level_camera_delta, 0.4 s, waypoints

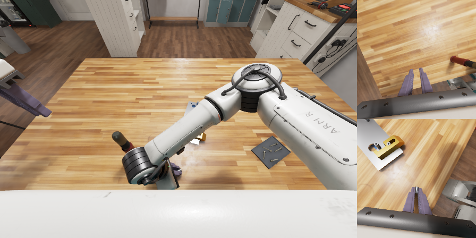R -5 514 103, 31 94 14, 40 0 -92, 11. L -442 299 238, 0 100 0, 99 0 -14, 20. Base. Head 0 55. Camera 531, 0 82 57, 100 0 0

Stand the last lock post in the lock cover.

R514451557489514531489 L500500500 B500500500
